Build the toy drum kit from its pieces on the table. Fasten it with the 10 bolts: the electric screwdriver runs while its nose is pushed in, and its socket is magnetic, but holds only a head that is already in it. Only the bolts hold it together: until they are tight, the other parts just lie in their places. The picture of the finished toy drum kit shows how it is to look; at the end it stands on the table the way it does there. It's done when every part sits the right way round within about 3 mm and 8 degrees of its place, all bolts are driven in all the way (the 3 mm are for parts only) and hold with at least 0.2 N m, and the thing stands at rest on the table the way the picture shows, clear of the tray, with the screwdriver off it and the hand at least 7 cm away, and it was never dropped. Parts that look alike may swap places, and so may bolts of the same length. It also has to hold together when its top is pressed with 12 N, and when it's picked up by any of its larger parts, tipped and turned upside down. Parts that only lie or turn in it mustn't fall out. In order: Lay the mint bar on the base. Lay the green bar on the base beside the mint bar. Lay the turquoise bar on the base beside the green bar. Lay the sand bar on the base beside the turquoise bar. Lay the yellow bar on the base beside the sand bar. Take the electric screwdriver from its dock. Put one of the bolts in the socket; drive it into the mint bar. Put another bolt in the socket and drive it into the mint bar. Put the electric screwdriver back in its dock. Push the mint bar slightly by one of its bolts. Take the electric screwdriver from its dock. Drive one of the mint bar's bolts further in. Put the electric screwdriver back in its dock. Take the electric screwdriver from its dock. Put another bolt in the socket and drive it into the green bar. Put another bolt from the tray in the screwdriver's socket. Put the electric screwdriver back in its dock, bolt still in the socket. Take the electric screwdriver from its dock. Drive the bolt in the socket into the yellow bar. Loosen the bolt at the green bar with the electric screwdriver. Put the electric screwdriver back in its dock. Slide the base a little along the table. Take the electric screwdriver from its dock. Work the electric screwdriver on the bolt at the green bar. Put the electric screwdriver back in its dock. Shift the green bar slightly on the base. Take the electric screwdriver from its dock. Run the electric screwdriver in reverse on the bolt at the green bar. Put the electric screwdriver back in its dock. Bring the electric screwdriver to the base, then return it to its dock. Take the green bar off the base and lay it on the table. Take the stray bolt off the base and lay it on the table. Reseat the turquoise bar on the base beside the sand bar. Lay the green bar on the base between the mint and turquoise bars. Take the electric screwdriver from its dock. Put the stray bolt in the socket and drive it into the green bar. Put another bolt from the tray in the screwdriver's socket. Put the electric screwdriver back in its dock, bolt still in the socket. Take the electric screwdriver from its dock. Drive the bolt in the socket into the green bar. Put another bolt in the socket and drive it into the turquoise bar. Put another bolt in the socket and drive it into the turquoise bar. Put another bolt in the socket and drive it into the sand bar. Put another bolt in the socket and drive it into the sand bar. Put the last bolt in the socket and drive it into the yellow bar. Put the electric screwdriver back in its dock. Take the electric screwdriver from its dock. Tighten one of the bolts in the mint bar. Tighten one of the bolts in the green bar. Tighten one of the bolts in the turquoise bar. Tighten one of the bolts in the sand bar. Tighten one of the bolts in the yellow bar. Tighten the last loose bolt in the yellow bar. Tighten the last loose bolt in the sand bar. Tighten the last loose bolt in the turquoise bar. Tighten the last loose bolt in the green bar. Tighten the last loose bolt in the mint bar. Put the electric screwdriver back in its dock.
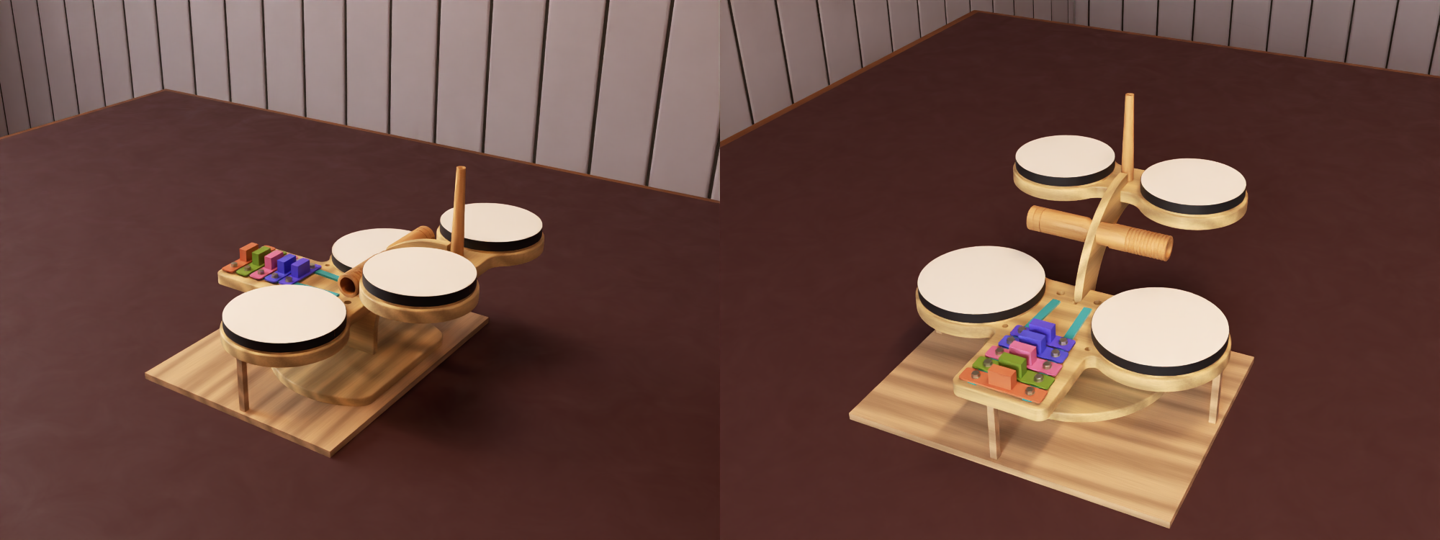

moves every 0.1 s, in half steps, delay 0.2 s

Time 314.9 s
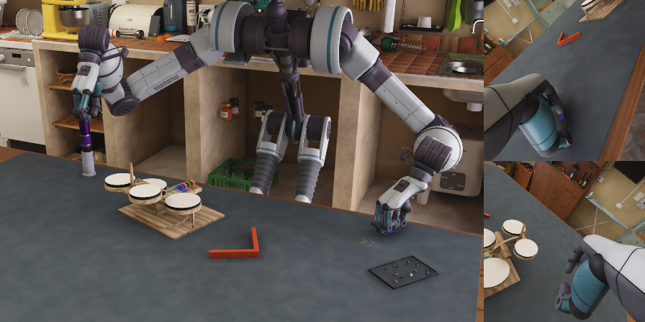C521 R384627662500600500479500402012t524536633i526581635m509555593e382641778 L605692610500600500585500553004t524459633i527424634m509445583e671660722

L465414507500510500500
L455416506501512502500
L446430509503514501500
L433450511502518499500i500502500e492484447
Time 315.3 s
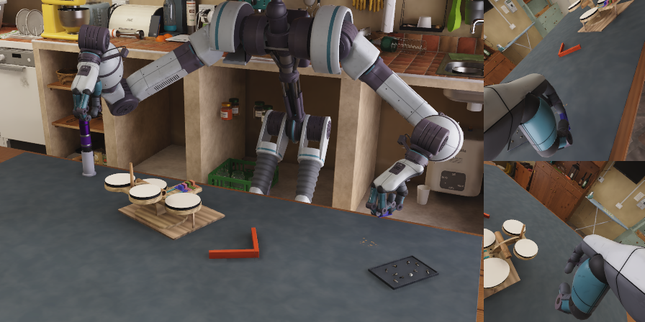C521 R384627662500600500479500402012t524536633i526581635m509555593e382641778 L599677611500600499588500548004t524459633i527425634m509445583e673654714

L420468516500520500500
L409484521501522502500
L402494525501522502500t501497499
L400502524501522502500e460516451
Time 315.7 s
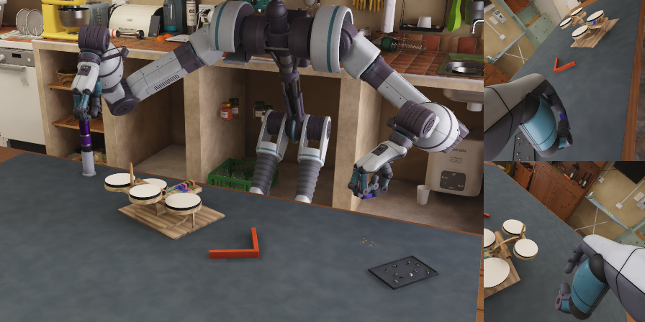C521 R384627662500600500479500402012t524536633i526581635m509555593e382641778 L584668614501600500593499536004t524459633i527425635m509445583e671651703

Re503506496 L399504522501524502500i501503499
L399504520501524502500
L400502517499524503500
L397500519499522503500e431528448
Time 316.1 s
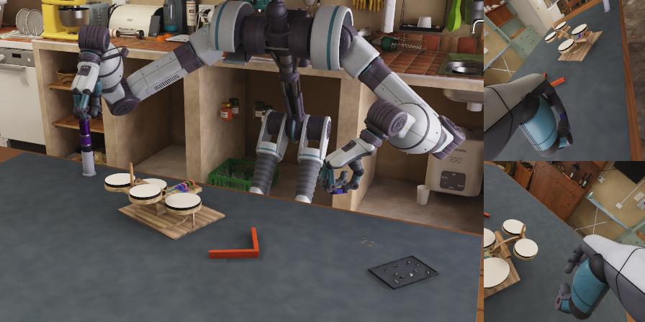C521 R384627662500600500479500402012t524536633i526581635m509555593e382642777 L563668619501600500598499520004t524459633i527425635m509445583e661655692

L394500523501524502500
L391500522501524502500
L393500521501524502500
L395502524501524502500e411526457
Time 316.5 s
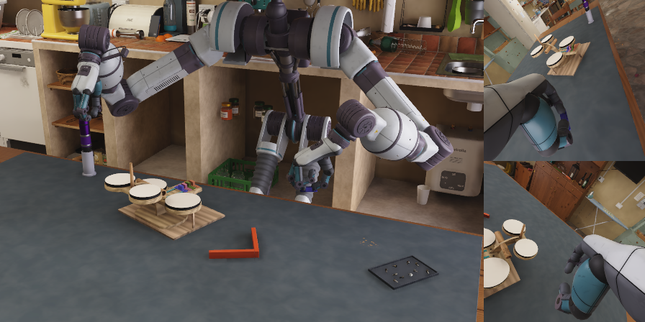C521 R384627662500600500479500402012t524536633i526581635m509555593e382642777 L542668623501600500600499503004t524459633i527425635m509445583e646660680

L396500526498524501500
L393498525498524501500
L394496523501522502500
L396496522501522502500
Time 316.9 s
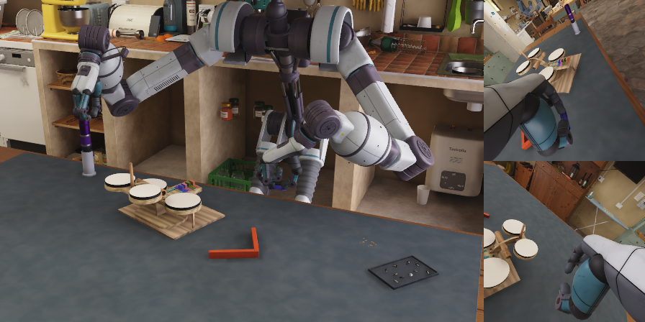C521 R384627662500600500479500402012t524536633i526581635m509555593e382642777 L520668628501600500599499485004t525459633i527425635m509445583e627664671

L399498522500522500500
L400498522500524500500
L399500520499524503500e401502476
L397500519499522503500
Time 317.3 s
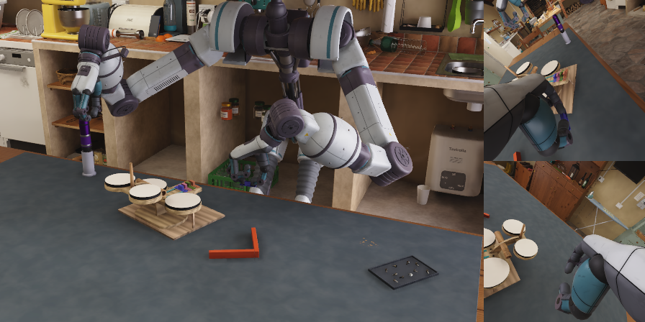C521 R384627662500600500479500402012t524536633i526581635m509555593e382642777 L495668633501600500594499467004t525459633i527425635m509445583e607664663

L395500520501522502500
L398498521500522500500
L400498524498522501500
L401498523498522501500
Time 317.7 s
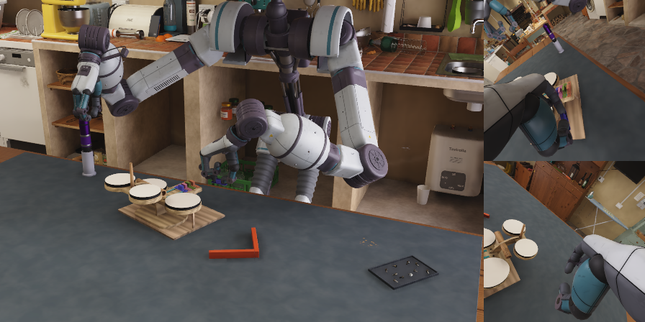C521 R384627662500600500479500402012t524536633i526581635m509555593e382642777 L476668637501600501589500454004t525459633i527425635m509445583e586663658

L406500519499522503500
L418510517501520502500e432474487
L439518512500516500500e461468478
R500500500 L464518508498510501500e484472479
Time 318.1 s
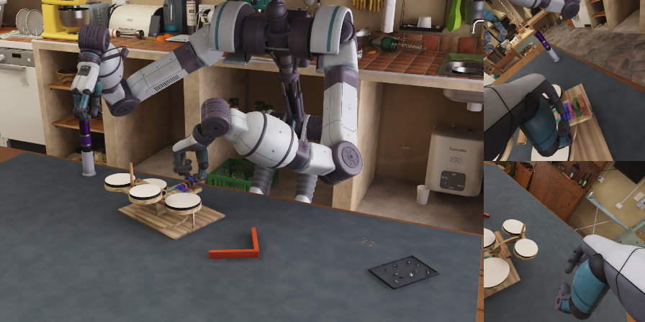C521 R383627662500600500479500402012t524536633i526581635m509555593e382642777 L454669642501600501579500438004t525459633i527425635m509445583e568658655

L481514503499506503500
Le504494495
hold
hold
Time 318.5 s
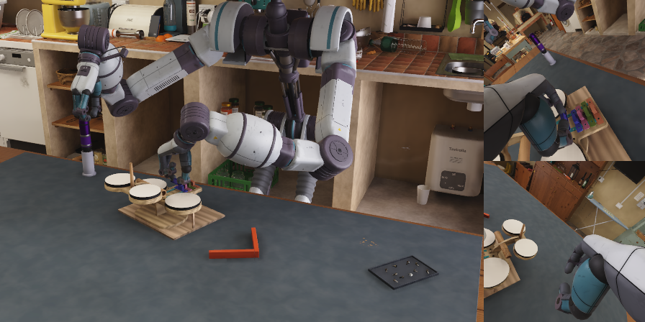C521 R384627662500600500479500402012t524536633i526581635m509555593e382642777 L448672643501600500575500434004t525459633i527425635m509445583e565654653

hold
hold
hold
hold
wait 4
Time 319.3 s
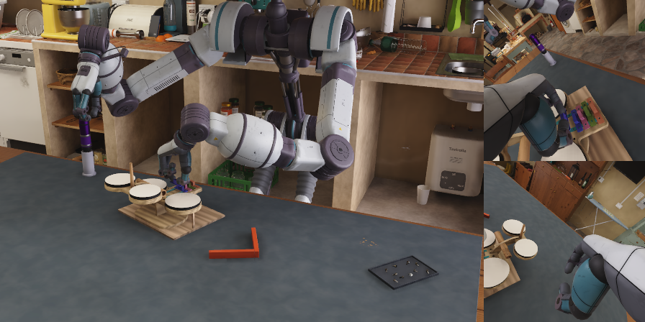C521 R384627662500600500479500402012t524536633i526581635m509555593e382642777 L449672643500600500575500434004t525459633i527425635m509445583e566654652

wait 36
L501502502
L501506502
L501512502500498500500
L499518503500496500500
L499522503500496500500
L500520500
